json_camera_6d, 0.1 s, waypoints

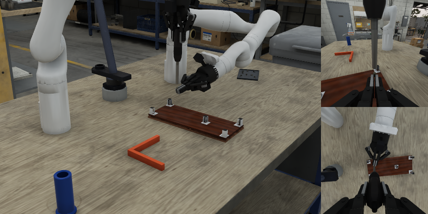R 61 -247 1335, 0 92 39, 73 27 -63, 28. L 79 -67 1424, -78 46 -42, -58 -31 75, 2. Camera 571, 1 -92 -38
{"right": {"position": [0.061, -0.247, 1.335], "rotation": [0.684, -0.279, 0.674, 0.729, 0.266, -0.630], "gripper": 0.028}, "left": {"position": [0.079, -0.067, 1.424], "rotation": [-0.212, -0.832, -0.512, -0.584, -0.313, 0.749], "gripper": 0.002}}

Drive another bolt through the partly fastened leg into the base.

{"right": {"position": [0.061, -0.242, 1.337], "rotation": [0.687, -0.278, 0.671, 0.726, 0.268, -0.633], "gripper": 0.000}, "left": {"position": [0.079, -0.067, 1.424], "rotation": [-0.218, -0.826, -0.520, -0.581, -0.318, 0.749], "gripper": 0.000}}
